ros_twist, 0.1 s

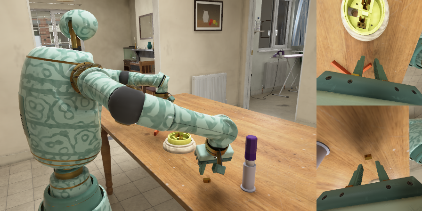R 392 -508 54, 16 43 -89, -94 34 0, 37. L 466 -82 97, 0 0 -100, -98 18 0, 27. Base. Camera -106 -1048 486, 48 84 -26, 86 -50 -4

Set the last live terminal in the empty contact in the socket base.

right_twist: {linear: {x: 0.012, y: 0.031, z: 0.018}, angular: {x: -0.93, y: 0.30, z: -0.01}}
right_gripper: {position: 0.035}
left_twist: {linear: {x: 0.000, y: 0.000, z: 0.000}, angular: {x: 0.00, y: 0.00, z: 0.00}}
left_gripper: {position: 0.027}
cmd_vel: {linear: {x: 0.000, y: 0.000}, angular: {z: 0.00}}
